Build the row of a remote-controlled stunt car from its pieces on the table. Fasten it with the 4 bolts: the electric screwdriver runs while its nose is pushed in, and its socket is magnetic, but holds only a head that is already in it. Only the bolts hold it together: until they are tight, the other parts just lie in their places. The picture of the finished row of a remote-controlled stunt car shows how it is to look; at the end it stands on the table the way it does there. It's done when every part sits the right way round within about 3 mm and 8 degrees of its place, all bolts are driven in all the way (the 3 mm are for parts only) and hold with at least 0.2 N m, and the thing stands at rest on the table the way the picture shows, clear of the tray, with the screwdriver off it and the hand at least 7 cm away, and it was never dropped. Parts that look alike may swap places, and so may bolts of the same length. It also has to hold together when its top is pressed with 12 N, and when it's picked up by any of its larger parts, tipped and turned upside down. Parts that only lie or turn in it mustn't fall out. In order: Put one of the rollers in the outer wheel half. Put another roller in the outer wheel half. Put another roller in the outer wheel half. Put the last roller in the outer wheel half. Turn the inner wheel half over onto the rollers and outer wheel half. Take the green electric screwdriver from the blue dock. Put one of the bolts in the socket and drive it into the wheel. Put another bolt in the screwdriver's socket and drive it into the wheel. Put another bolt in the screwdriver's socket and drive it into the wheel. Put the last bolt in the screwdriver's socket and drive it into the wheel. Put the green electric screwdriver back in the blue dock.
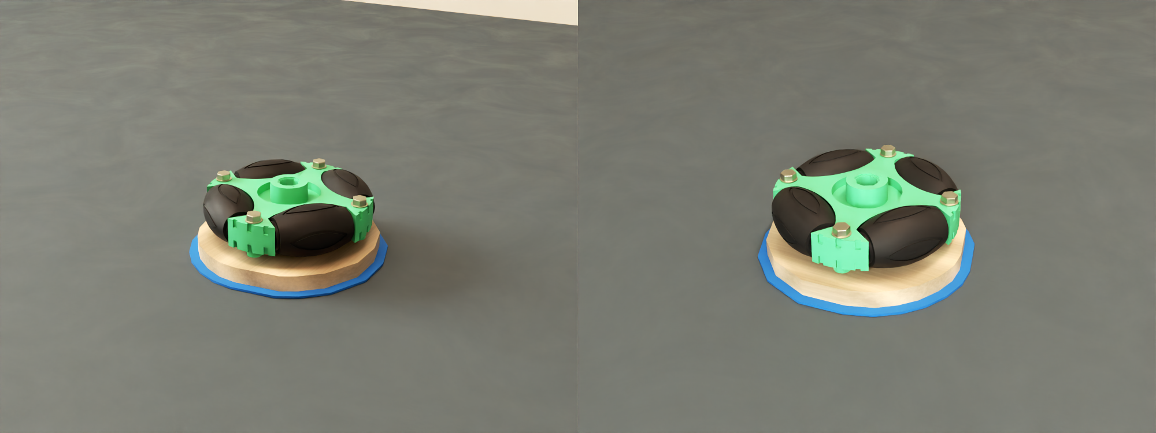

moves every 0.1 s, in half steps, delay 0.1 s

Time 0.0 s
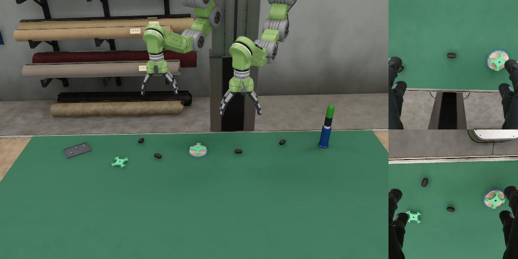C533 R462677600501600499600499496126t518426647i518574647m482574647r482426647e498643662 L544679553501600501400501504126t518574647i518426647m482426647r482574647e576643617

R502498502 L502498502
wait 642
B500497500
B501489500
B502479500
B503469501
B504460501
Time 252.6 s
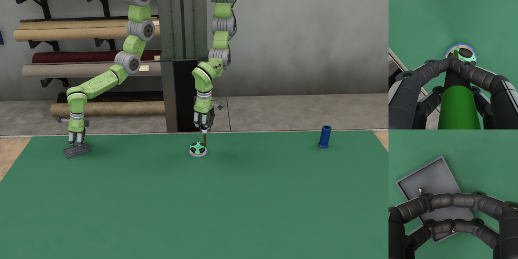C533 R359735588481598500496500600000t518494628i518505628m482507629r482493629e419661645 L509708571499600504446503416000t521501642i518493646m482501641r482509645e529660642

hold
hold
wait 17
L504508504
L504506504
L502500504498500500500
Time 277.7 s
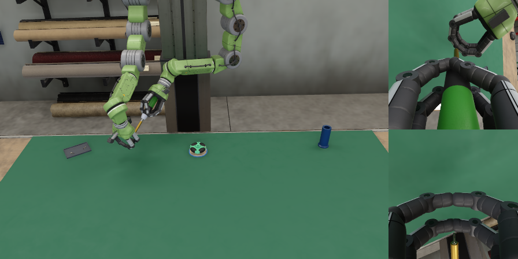C533 R420726572501594535416482551000t518495630i518505629m482504630r482495630e431650623 L443705597451560437426433493000t521501642i518493646m482501642r482509646e544668668

R442506507488512507500t500491501i500509501m500510501r500490501 L557482481525496483500
R423506514482518509500t500496501i500505501m500506501r500495501 L577480468535496476500
R409506519479522511500t500493501i500508501m500508501r500492501 L586478456541494474500
R403506523477522513500t500496500m500505500 L590480449545494470500
R401506527477522513500r500496500 L592482449547494470500
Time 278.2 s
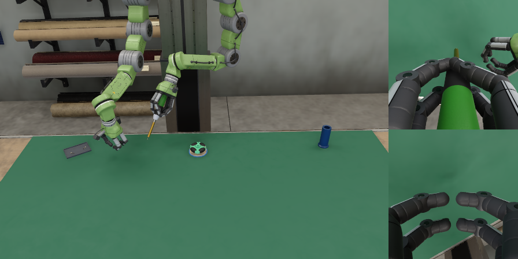C533 R403728574499597523424484563008t518488631i518512630m482511631r482488631e426654631 L459702590464581453417449476000t521501642i518493646m482501642r482509646e541667668

R401508527477522513500 L593482447547492470500
R403508525479522513500 L595482447546492468500
R405506523479522513500 L588484450545494470500
R405506523477524513500 L576490454539494474500
R411510522479522513500 L560496463529494479500
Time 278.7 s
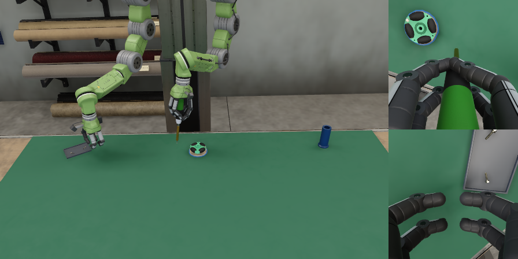C533 R377730580492600504440492580015t518484631i518515631m482516630r482485631e422658641 L484699578490599490410487458000t521501643i518493646m482501642r482509646e526661649

R423510520483518513500 L537502478517496485500
R445512517487514511500 L518506493508498492500
R473512511
R492510506496502502500 L504498502
R500504502
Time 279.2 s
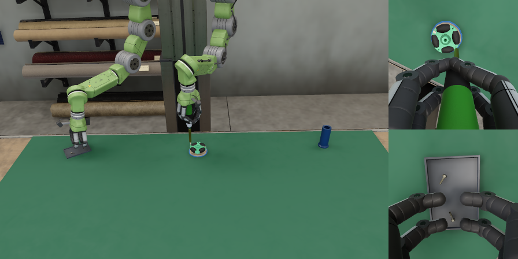C533 R360734584483598492454499589015t518484631i518515631m482516630r482485631e420661646 L493700573501600505411504454000t521501643i518493646m482501642r482509646e523655639

hold
hold
hold
hold
hold
hold
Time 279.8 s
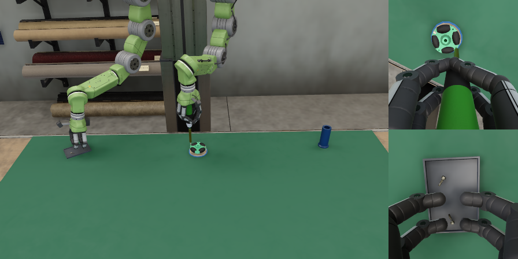C533 R360735584483598491454500589015t518484631i518515631m482516630r482485631e420661646 L493700573502600505411504454000t521501643i518493646m482501642r482509646e523655639

hold
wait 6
L502502502
L502508502
L502508502
L502508504
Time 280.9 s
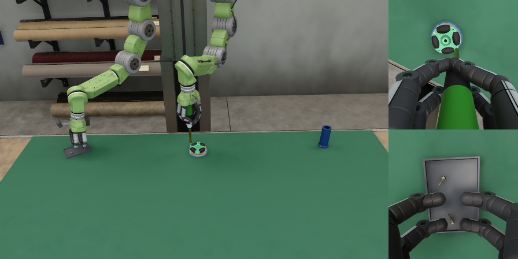C533 R360735584483598491454500589015t518484631i518515631m482516630r482485631e420661646 L493701573502600505411504454000t521501643i518493646m482501642r482509646e523656639

L502506504
L502504504
L500502504
L500502504
L502502502
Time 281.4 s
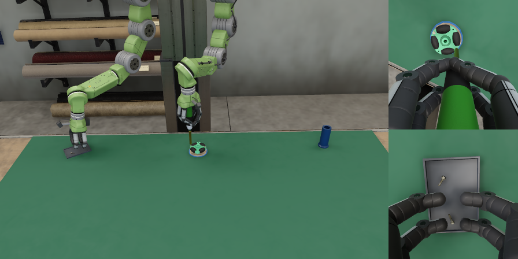C533 R360735584483598491454500589015t518484631i518515631m482516630r482485631e420661646 L493703573502600505411504454000t521501643i518493646m482501642r482509646e524656639

L502504502
hold
hold
hold
hold
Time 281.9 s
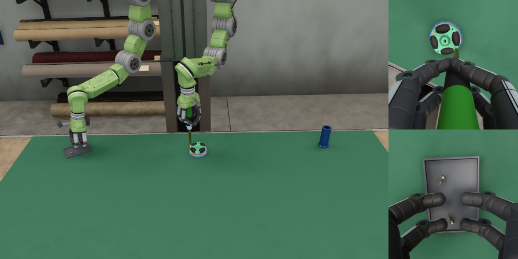C533 R360735584483598491454500589015t518484631i518515631m482516630r482485631e420661646 L493704573501600505411503454000t521501642i518493646m482501642r482509646e523657639

hold
hold
hold
hold
hold
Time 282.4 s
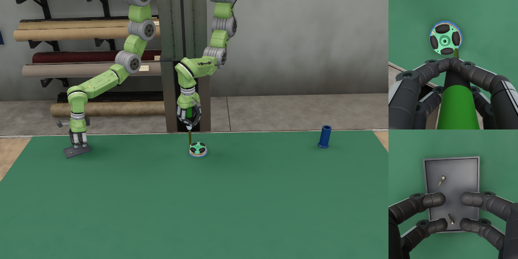C533 R360735584483598491454500589015t518484631i518515631m482516630r482485631e420661646 L493704573501600505411503454000t521501642i518493646m482501642r482509646e523657639

hold
hold
hold
hold
hold
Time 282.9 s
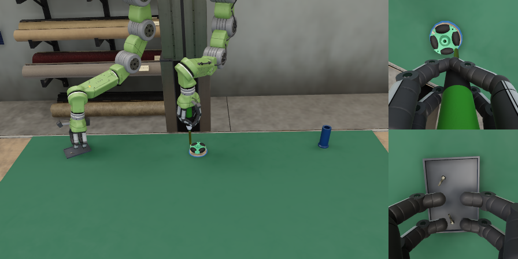C533 R360735584483598491454500589015t518484631i518515631m482516630r482485631e420661646 L493704573501600505411503454000t521501642i518493646m482501642r482509646e523657639

hold
L502500502
L504498502
hold
L506498504
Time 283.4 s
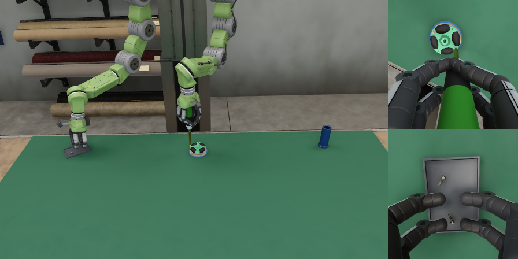C533 R360735584483598491454500589015t518484631i518515631m482516630r482485631e420661646 L493704573501600505411504454000t521501643i518493646m482501642r482509646e523657639

L506498504
L506498504
hold
hold
L502500502
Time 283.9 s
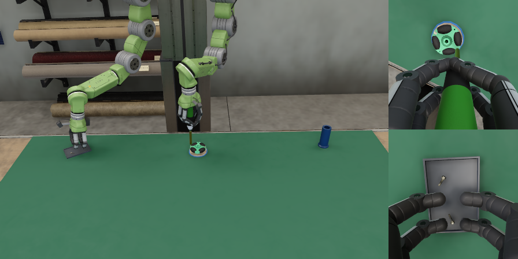C533 R360735584483598491454500589015t518484631i518515631m482516630r482485631e420661646 L494704573501600505411504454000t521501643i518493646m482501642r482509646e524657640

L500500502
L498500500
L498498500
hold
hold
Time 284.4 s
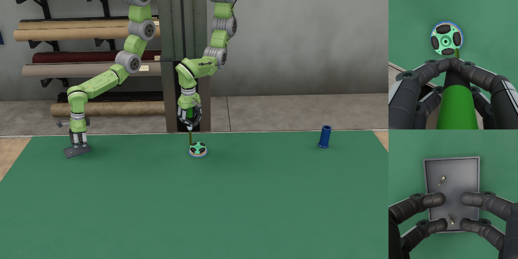C533 R360735584483598491454500589015t518484631i518515631m482516630r482485631e420661646 L493704573502600505411504454000t521501643i518493646m482501642r482509646e524657639

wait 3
L502504502
L502512502
L500518502
L500518502
L502518504
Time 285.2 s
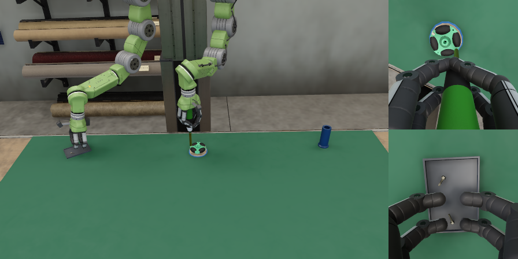C533 R360735584483598491454500589015t518484631i518515631m482516630r482485631e420661646 L493706573501600505411504454000t521501642i518493646m482501642r482509646e524658640

L504512504
hold
hold
hold
hold
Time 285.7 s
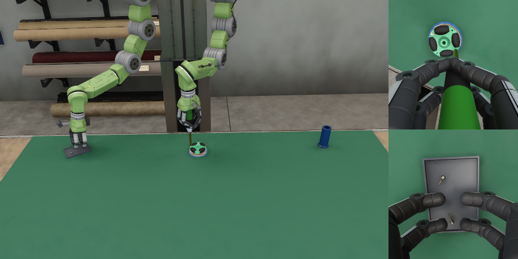C533 R360735584483598491454500589015t518484631i518515631m482516630r482485631e420661645 L493707573501600505411503454000t521501642i518493646m482501641r482509646e524658639

hold
hold
hold
hold
hold
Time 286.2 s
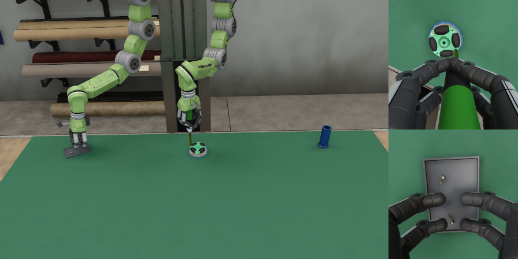C533 R360735584483598491454500589015t518484631i518515631m482516630r482485631e420661646 L493707573501600505411503454000t521501642i518493646m482501641r482509646e524658639

hold
hold
hold
hold
hold
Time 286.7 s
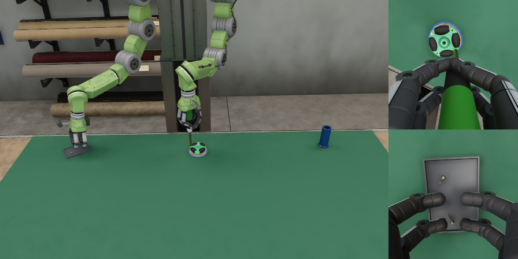C533 R360735584483598491454500589015t518484631i518515631m482516630r482485631e420661646 L493707573501600505411503454000t521501642i518493646m482501641r482509646e524658639

hold
L504510504
hold
hold
hold
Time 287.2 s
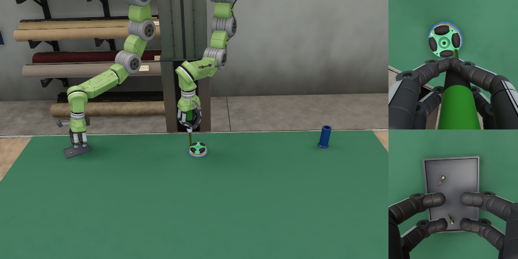C533 R360735584483598491454500589015t518484631i518515631m482516630r482485631e420661646 L493707573501600505411503454000t521501642i518493646m482501641r482509646e524658639

R502502500
R504508498500498500500
R506514496500496500500 L502510504
R506518494500496500500
R506520496498496502500
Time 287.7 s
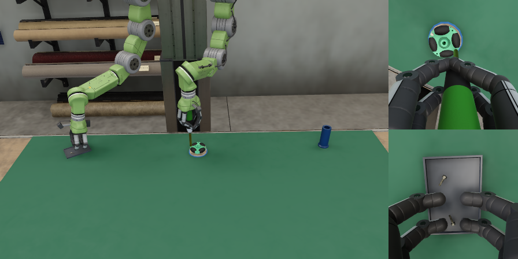C533 R360737583483598491452500588015t518484631i518515631m482516630r482485631e419661645 L493707573501600505411503454000t521501642i518493646m482501641r482509646e524658639

R506514500
R504506500
R502502500500500500500
hold
hold
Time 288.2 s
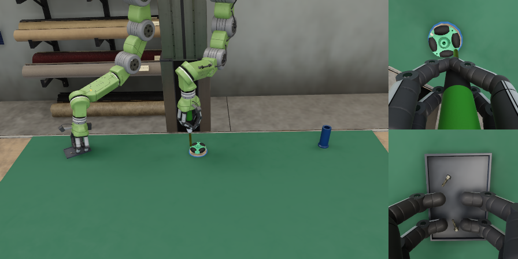C533 R361740583483598490451500587015t518484631i518515631m482515630r482485630e419661645 L493708573501600505411503454000t521501642i518493646m482501641r482509646e524658639

L504510504
hold
hold
Rm500500501
hold
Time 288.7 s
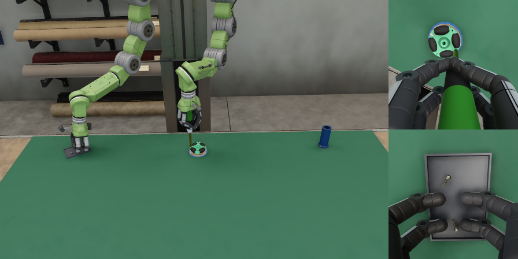C533 R361740583483598491451500587015t518484631i518515631m482515630r482485630e419661645 L493708573501600505411503454000t521501642i518493646m482501641r482509646e524658639

R502502502r500499501
Rt500502500i500498500m500499501r500501501 L502510506
Rt500502499i500498499m500498499r500502499
Rt500504498i500494497m500495497r500505497
Rt500505497i500492496m500492496r500508496
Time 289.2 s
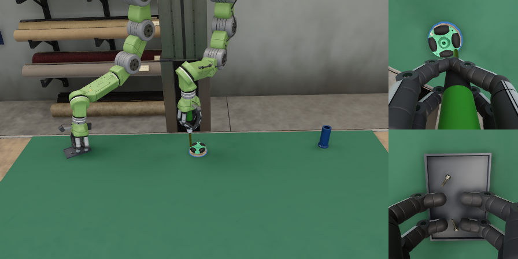C533 R361740583483598491451500587013t518486631i518514631m482514630r482485630e419661645 L493708573501600504411503454000t521501642i518493646m482502641r482510646e524658640

R500498500t500504498i500494497m500494498r500506498 Lt497477483r500454464
Rt500503499i500496499m500495499r500505499 Li500546462m500533472
Rt500503499i500497499m500496499r500504499
R502500500i500496499r500504499
Rt500502500i500498500m500497499r500503499
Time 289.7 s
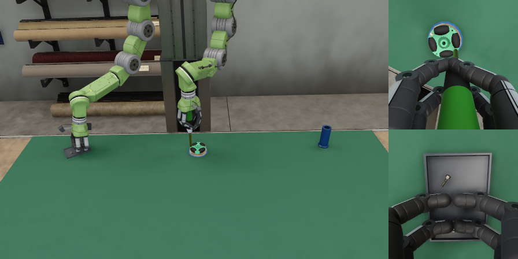C533 R361741583483598491451500587000t518491628i518507627m482507628r482492628e419661645 L493708573501600504411503454000t521500642i518492646m482502641r482510646e524658640

R502500502t500502500i500498500m500496499r500504499 L504510504
Ri500498500
R502502502t500503499i500496499m500494498r500505498
Rr500506498
Rt500503499
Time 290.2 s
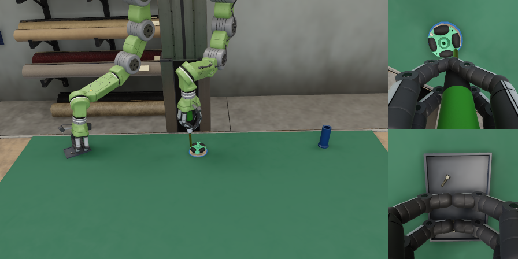C533 R361741583483598490451500587000t518493628i518506628m482507629r482493628e419661645 L493708573501600504411503454000t521500642i518492646m482502641r482510646e524658640

Ri500496498
hold
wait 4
R500500502t500505498i500493496m500491495r500509495
R500494502
R502486502t500505497m500490494
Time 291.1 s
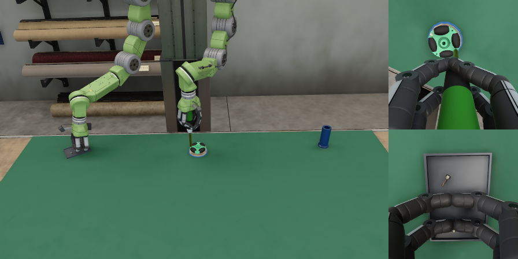C533 R361741583483598490451500587000t518494629i518505628m482507629r482493629e419661645 L493708573501600505411503454000t521500642i518492646m482502641r482510646e524658640

R504474500i500492495r500510494
R504474502
R502480500
R502488500i500492496
hold
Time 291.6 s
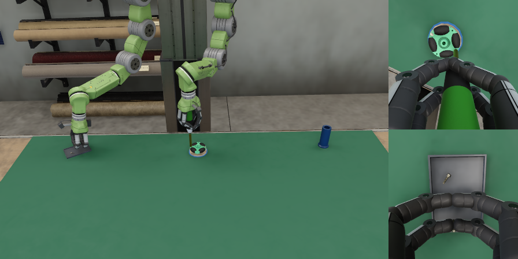C533 R361736583483598490451500587000t518494629i518505628m482507629r482493629e420661646 L493708573501600505411503454000t521500642i518492646m482502641r482510646e524658640

hold
hold
hold
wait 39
L502506504
L502502502
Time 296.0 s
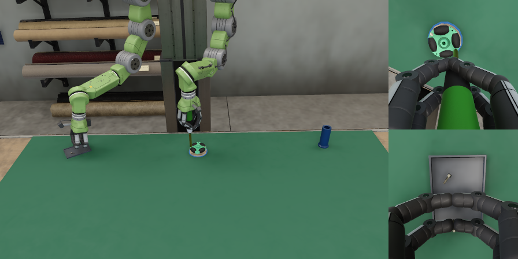C533 R361736583483598491451500587000t518494629i518505628m482507629r482493629e420661646 L493708573501600505411503454000t521500642i518492646m482502641r482510646e524658640

L506498500500500504500
L510496498502500508500
L518498495505500516500
L526500495505500522500
L530504495505500526500
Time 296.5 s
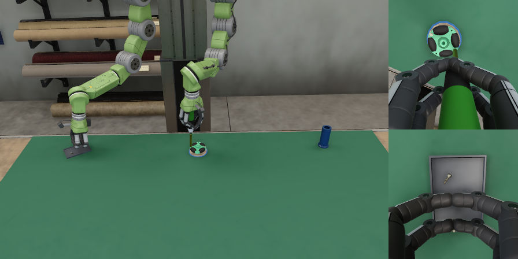C533 R361736583483598491451500587000t518494629i518505628m482507629r482493629e420661646 L495707572493599507411497454000t521500642i518492646m482502641r482510646e525658639

L532506494507500528500
L532506492507500528500
L532506492507500526500
L530506495505500522500
L524498495505500518500
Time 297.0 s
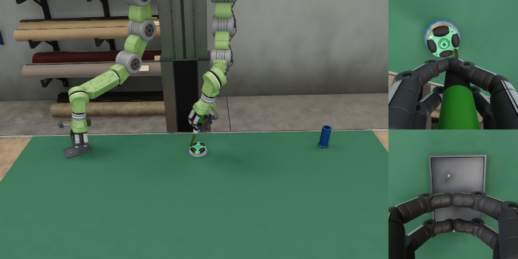C533 R361736583483598491451500587000t518494629i518505628m482507629r482493629e420661646 L502708570470594514414480453000t521500642i518493646m482502641r482510646e531659638

L516482497502500510500
L510466500
L506466504
L502472502
R500498502 L500484500
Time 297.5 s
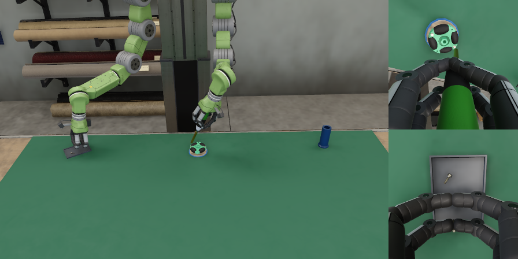C533 R361735583483598491451500587000t518494629i518505628m482507629r482493629e420661646 L505703569464592516415475453000t521500642i518493646m482502641r482510646e533658636

hold
hold
hold
hold
hold
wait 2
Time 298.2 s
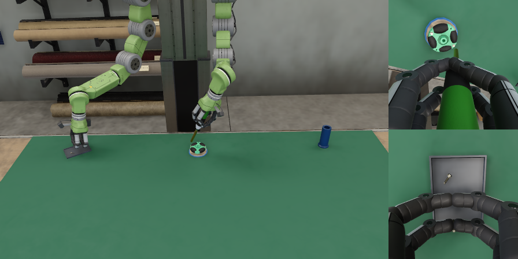C533 R361735583483598491451500587000t518494629i518505628m482507629r482493629e420661646 L504702569464592516415475453000t521500642i518493646m482502641r482510646e533657636

L502496502
R502496502e500514500
Re502526502
Re500530502 Le500520494
Re500528500
Re500530498 Le500518494
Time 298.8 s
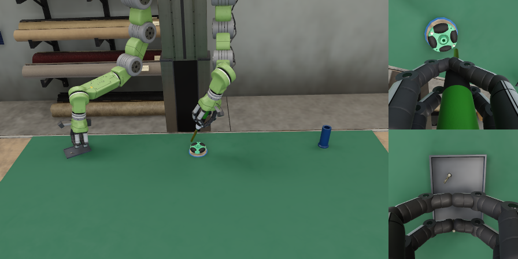C533 R361735583483598490451500587000t518494629i518505628m482507629r482493629e421665646 L505702569464592516415475453000t521500642i518493646m482502641r482510646e533660635

Re498532498
Re498530498
R500500502e498524496
L500500502
Re498512496
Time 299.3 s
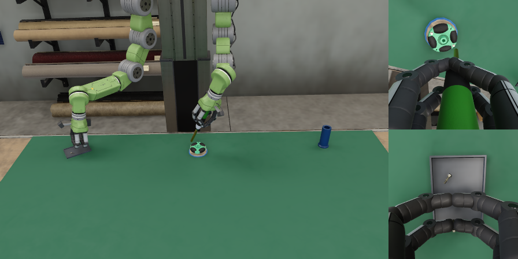C533 R361735583483598490451500587000t518494629i518505628m482507629r482493629e421673647 L505702569464592516415475453000t521500642i518493646m482502641r482510646e533664634

L502498502
hold
hold
hold
hold
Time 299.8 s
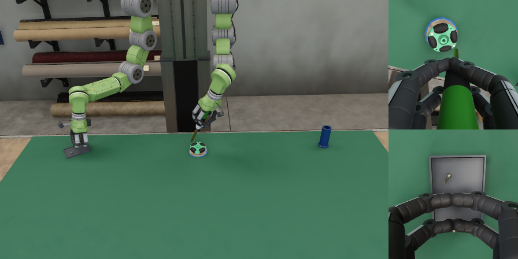C533 R361735583483598491451500587000t518494629i518505628m482507629r482493629e421675647 L505702569464592516415475453000t521500642i518493646m482502641r482510646e533664634

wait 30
L500498502
R506492500502498498500 L490498508494500502500
R514486499 L477498513488500503500e495516526
R536482494508494494500 L455500526476502503500
R560484489513490487500 L434502537466504504500
R581486482519486483500 L422504546460506506500
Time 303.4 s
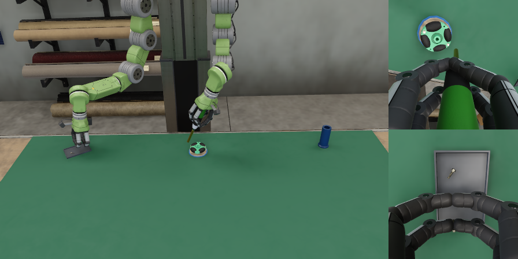C533 R365733582485599493449499586000t518494629i518505628m482507629r482493629e421674646 L499702571463593508415470456000t521500642i518493646m482502641r482510646e532668640

R593492479521484479500 L418504546458506506500
R599494477523484479500 L414504548456506508500
R599494477523484479500 L412502548454506508500
R601494477523482477500 L412504548454506508500
R601496477523482477500 L412506548456506508500
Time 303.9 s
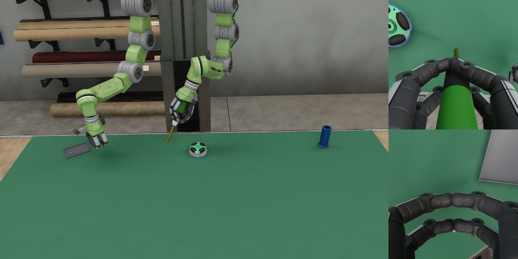C533 R388731577502599511437493577000t518494629i518505628m482507629r482493629e422670637 L476704582459587475415453476000t521500642i518493646m482502641r482510646e534677663

R601496475523482477500 L412506548456506508500
R597494477523484477500 L414506544456506508500
R591492481519486479500 L420508538460506508500
R581490488517488483500 L429512530466506508500
R560488497511492487500 L449510517476504505500
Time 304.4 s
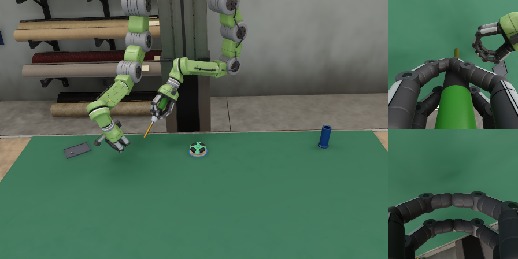C533 R414730570517593532424492564000t518494629i518505628m482507629r482493629e425663623 L453705592452569446418443500000t521500642i518493646m482502641r482510646e544679671

R536486502506496494500 L470508505488502503500
R516490505502498496500 L486504501496502502500
hold
hold
hold
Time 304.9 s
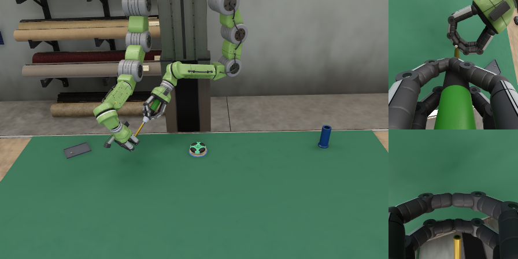C533 R422728570521590539421493560000t518494629i518505628m482507629r482493629e427661619 L445707593449562440419442508000t521500642i518493646m482502641r482510646e544680669

hold
hold
hold
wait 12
L502496502502496504500
R500496500 L502498502513486515500
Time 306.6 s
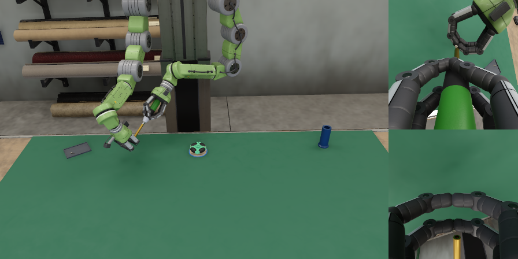C533 R422728570521590539421493560000t518494629i518505628m482507629r482493629e426661619 L445707593449562440419441508000t521500642i518493646m482502641r482510646e544680669

L500498504521478527500
L500498502526474531500
R500498502 L500498502523476527500
L500498502513486515500
hold
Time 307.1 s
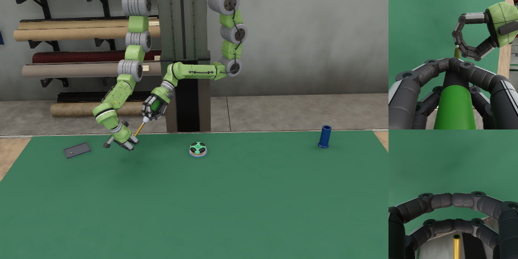C533 R422727570521590539421493560000t518494629i518505628m482507629r482493629e426660619 L445707593447561442435426481000t521500642i518493646m482502641r482510646e544680669

hold
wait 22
R502496506
R502494510
R505492512
R505494512
